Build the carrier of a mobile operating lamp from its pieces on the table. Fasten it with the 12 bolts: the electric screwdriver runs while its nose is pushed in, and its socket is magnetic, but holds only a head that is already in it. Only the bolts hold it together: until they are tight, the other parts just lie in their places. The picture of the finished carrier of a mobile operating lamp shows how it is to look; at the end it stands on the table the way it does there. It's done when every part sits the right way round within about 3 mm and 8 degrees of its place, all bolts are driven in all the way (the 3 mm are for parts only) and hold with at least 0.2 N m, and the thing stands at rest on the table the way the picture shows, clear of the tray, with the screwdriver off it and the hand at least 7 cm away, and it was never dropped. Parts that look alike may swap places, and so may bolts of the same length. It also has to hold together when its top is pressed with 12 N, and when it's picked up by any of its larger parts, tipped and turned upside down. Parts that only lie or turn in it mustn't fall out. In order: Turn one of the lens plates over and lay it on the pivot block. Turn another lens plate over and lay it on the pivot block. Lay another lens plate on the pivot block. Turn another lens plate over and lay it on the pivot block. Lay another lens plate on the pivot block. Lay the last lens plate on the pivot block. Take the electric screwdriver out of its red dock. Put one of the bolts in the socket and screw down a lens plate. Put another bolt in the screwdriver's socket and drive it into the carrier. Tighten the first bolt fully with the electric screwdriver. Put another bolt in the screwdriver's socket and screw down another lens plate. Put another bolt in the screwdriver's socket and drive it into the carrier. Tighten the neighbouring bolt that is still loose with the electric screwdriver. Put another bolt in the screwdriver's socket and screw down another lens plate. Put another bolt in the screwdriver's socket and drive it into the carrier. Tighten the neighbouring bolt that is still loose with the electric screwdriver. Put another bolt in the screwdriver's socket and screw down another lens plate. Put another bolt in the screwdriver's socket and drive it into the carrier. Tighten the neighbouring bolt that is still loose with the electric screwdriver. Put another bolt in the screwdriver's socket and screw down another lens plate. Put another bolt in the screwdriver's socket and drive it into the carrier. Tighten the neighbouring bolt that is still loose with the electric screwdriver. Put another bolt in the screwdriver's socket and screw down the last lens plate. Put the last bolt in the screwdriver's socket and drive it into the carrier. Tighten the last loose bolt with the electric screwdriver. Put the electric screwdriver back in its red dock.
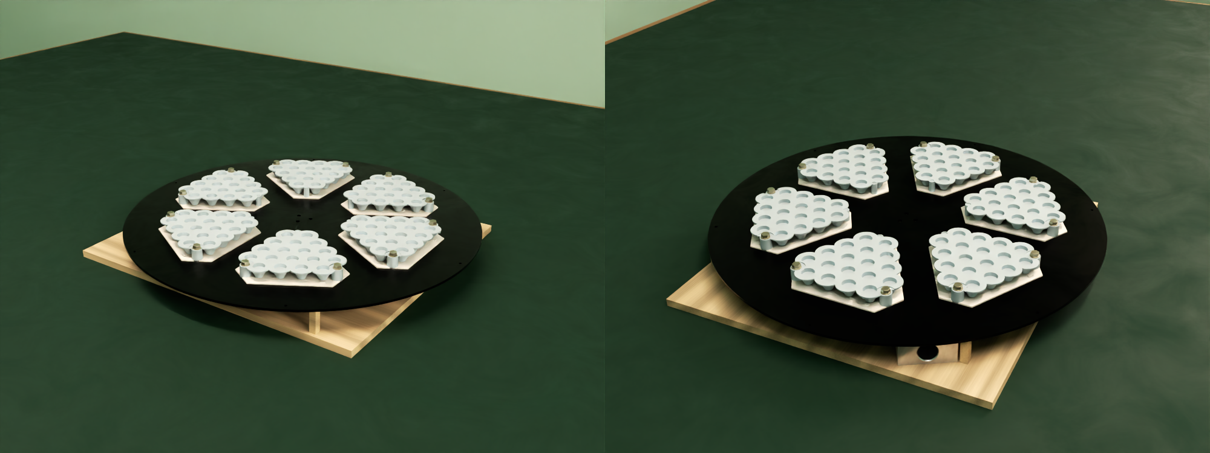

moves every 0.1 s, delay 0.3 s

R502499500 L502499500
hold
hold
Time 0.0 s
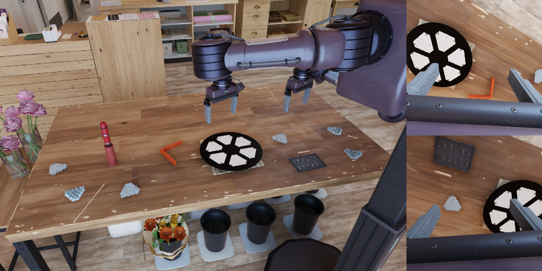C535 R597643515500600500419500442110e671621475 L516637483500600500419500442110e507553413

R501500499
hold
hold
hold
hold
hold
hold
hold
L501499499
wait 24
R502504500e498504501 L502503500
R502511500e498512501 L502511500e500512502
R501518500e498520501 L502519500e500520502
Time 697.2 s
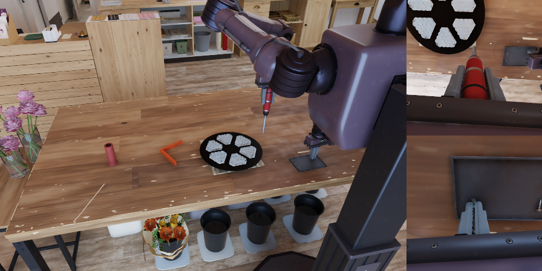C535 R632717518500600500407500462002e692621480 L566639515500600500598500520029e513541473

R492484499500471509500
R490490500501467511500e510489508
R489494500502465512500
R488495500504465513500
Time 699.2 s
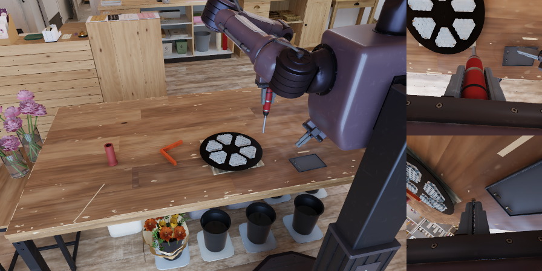C535 R610699519433573486571556457002e704608485 L566639515500600500598500520029e512541473

R488493499526479517500
R489492498527480517500
R489492499528482517500
R490492500529483517500
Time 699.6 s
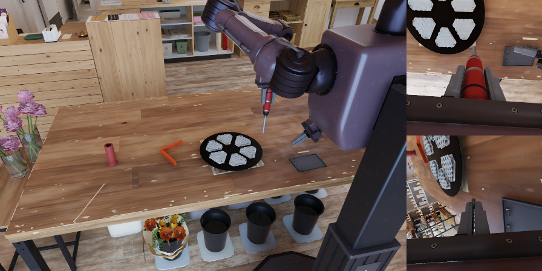C535 R604696520420558484556581515002e702608487 L566639515500600500598500520029e512541473

R490492500529484517500
R490493499530486518500
R490493499531487518500
R491493500531489518500
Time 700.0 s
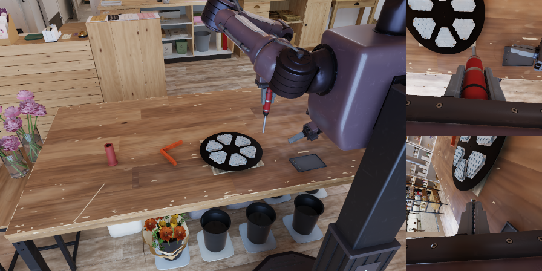C535 R599693520412545482528577557002e700608489 L566639515500600500598500520029e512541473

R490493500530491517500
R492494500528493516500
R493494499525494514500
R494495499519496511500
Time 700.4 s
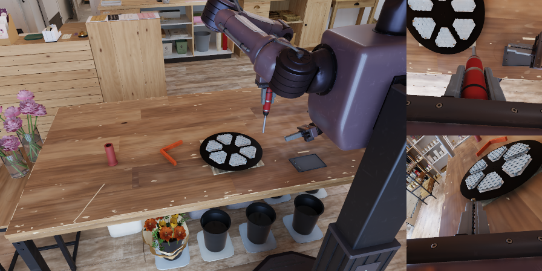C535 R594690520405526481492539592002e696610490 L566639515500600500598500520029e512541473

R496497498513498507500
R498498498
R500499499502500501500
hold
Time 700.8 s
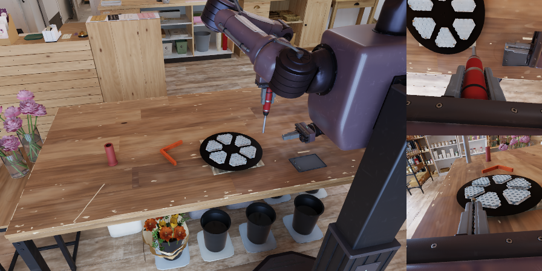C535 R592688520403514480480503598002e691613489 L566639515500600500598500520029e512541473

hold
hold
hold
hold
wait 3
